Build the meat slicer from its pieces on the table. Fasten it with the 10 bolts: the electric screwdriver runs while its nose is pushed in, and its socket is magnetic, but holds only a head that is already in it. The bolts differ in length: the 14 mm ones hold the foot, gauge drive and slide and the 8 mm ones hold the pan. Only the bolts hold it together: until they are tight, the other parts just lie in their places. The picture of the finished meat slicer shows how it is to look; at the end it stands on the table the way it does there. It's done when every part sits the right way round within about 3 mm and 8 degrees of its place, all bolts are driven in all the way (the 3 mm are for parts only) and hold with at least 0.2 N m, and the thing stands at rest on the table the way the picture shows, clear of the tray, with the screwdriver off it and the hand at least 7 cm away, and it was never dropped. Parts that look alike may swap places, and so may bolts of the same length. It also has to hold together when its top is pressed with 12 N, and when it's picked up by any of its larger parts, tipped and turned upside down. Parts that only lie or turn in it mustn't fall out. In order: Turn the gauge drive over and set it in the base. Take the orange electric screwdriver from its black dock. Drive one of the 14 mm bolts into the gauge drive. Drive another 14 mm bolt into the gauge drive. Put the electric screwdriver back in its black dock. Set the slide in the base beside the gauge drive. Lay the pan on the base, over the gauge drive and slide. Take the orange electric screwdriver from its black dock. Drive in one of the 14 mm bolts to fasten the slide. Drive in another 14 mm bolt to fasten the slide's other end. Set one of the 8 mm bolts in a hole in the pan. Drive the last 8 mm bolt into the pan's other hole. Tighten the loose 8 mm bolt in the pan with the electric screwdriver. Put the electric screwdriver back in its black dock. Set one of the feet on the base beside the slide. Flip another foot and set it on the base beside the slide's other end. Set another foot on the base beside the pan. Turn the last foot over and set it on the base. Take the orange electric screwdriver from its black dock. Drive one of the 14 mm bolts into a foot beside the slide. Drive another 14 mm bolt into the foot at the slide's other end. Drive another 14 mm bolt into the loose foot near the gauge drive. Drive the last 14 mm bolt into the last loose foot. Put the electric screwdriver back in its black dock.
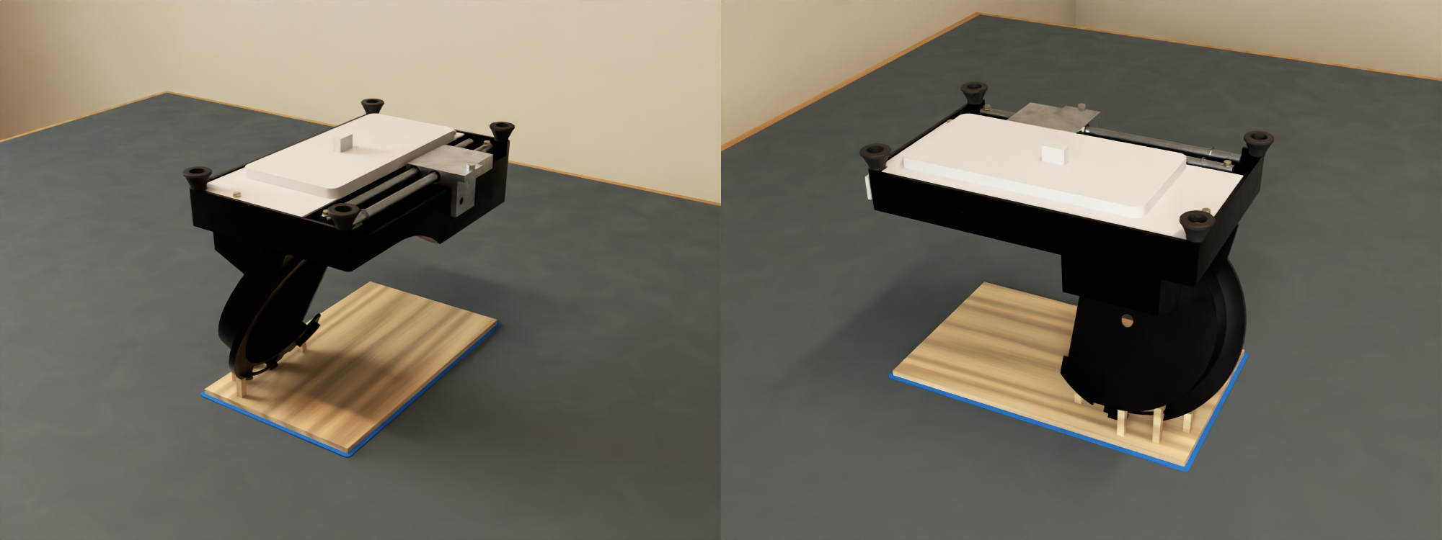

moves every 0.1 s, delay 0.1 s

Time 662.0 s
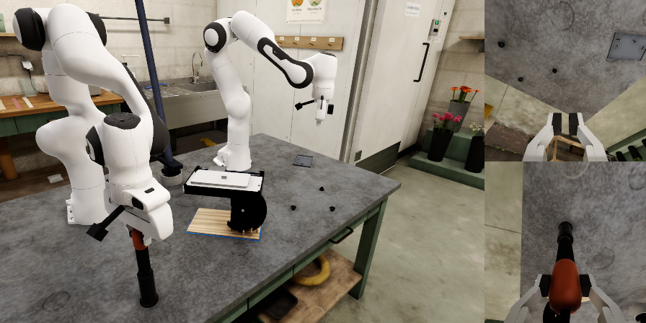C525 R440616384499600497416501555034e375503463 L583593551500600499524501597009e476502591

hold
hold
R500500501501500499516
R500501501
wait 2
